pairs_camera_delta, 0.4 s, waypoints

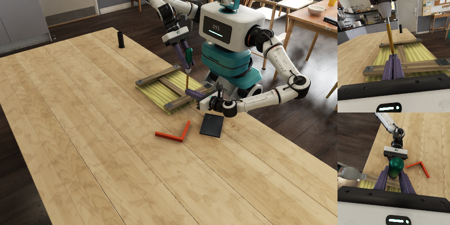R 95 -224 1172, 43 89 17, -73 45 -51, 32. L 99 -105 1270, -65 -34 68, 75 -43 50, 2. Base. Camera 839, -1 -76 -65

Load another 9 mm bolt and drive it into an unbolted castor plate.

R: position x=-1 y=+7 z=+7 rotation rx=-0.1 ry=+0.0 rz=+0.0 grip=-32 | L: position x=+0 y=+0 z=+0 grip=-2 | base forward=+0 left=+0 turn_left=+0.0
